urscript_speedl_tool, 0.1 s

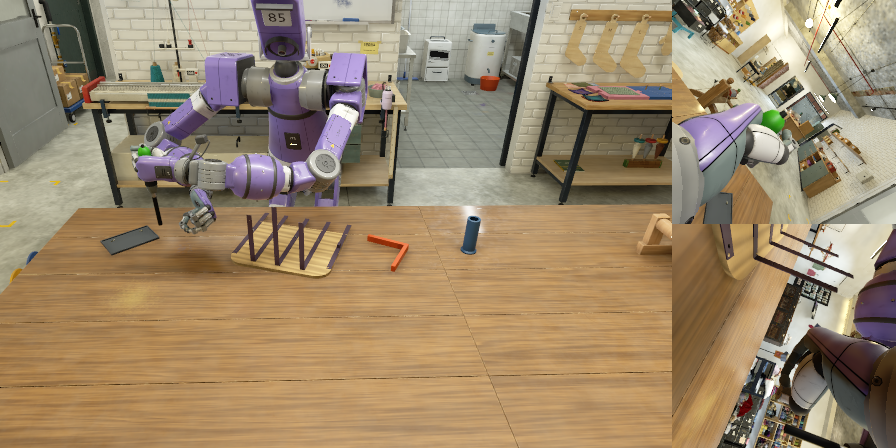R -397 662 1082, -48 25 -84, 85 -8 -51, 0, tips 17 38 106, 19 50 108, 7 45 63, -11 44 56. L -499 453 1129, -64 -2 77, 77 2 64, 0, tips 35 -65 102, 20 -39 66, 5 -38 66, -10 -35 60. Base. Camera 1547, 1 50 86, 100 -2 0

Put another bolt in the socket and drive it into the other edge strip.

speedl(in_tool([-0.002, -0.003, 0.011, 0.00, 0.00, 0.00]), a=5) # right
rq_move(254) # right
set_thumb([0.000, 0.000, 0.000]) # right
set_index([0.000, 0.000, 0.000]) # right
set_middle([0.000, 0.000, 0.000]) # right
set_ring([0.000, 0.000, 0.000]) # right
speedl(in_tool([0.000, 0.000, 0.000, 0.00, 0.00, 0.00]), a=5) # left
rq_move(255) # left
set_thumb([0.000, 0.000, 0.000]) # left
set_index([0.000, 0.000, 0.000]) # left
set_middle([0.000, 0.000, 0.000]) # left
set_ring([0.000, 0.000, 0.000]) # left
set_base([0.000, 0.000, 0.00])
